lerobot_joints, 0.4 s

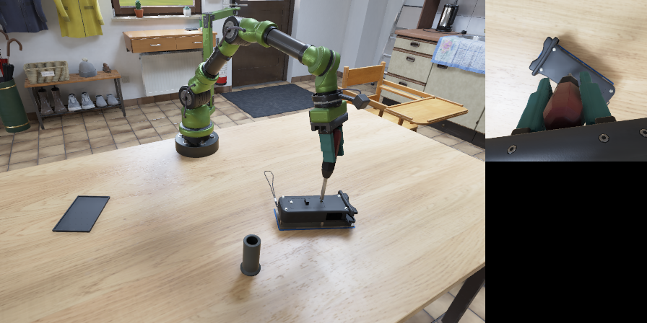R joints 21 36 -16 66 -8 74 147, 497 -287 217, 27 -13 -95, -42 -91 0, 34. Camera 453 -982 584, -22 83 -52, 96 28 3
{"j1.pos": 21.0, "j2.pos": 35.6, "j3.pos": -16.4, "j4.pos": 65.7, "j5.pos": -7.5, "j6.pos": 74.3, "j7.pos": 146.7, "grip.pos": 36}

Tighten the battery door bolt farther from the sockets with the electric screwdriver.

{"j1.pos": 21.1, "j2.pos": 35.6, "j3.pos": -16.4, "j4.pos": 66.0, "j5.pos": -7.3, "j6.pos": 73.9, "j7.pos": 146.7, "grip.pos": 0}
